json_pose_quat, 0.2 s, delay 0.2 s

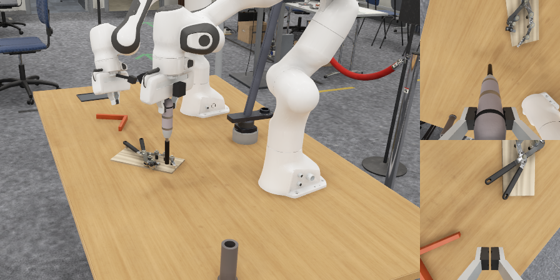R 465 -185 909, -8 36 -93, 71 67 20, 2. L 417 268 1040, 1 -2 -100, -85 -52 0, 32. Camera 856 1509 1522, -39 -83 -41, -91 41 4
{"right": {"position": [0.465, -0.185, 0.909], "rotation": [0.108, -0.376, -0.908, -0.153], "gripper": 0.002}, "left": {"position": [0.417, 0.268, 1.040], "rotation": [0.007, 0.871, -0.490, 0.012], "gripper": 0.032}}

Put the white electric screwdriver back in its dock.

{"right": {"position": [0.478, -0.279, 0.941], "rotation": [0.020, -0.225, -0.973, -0.042], "gripper": 0.006}, "left": {"position": [0.417, 0.376, 1.050], "rotation": [0.004, 0.925, -0.380, 0.012], "gripper": 0.000}}
